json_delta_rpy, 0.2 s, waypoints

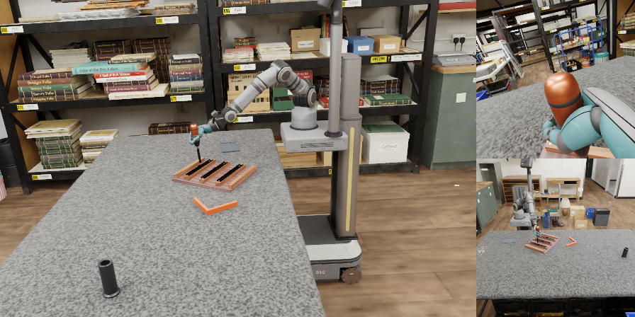R 615 326 168, 44 72 -54, 84 -54 -4, 0, tips 12 33 102, 17 38 103, 3 35 101. Base. Camera 360 2041 743, 3 -93 -36, -100 -1 -6

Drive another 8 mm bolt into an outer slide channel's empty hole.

{"arm": {"position": {"x": 5.0, "y": 31.9, "z": 7.8}, "rotation": {"roll": 3.0, "pitch": -3.8, "yaw": 0.4}, "thumb": {"thumb_x": 4.5, "thumb_y": 18.0, "thumb_z": -7.0}, "index": {"index_x": -2.0, "index_y": -18.4, "index_z": -11.7}, "middle": {"middle_x": 0.4, "middle_y": -1.4, "middle_z": -0.9}}, "base": {"forward": 0.1, "left": 0.0, "turn_left": 0.0}}
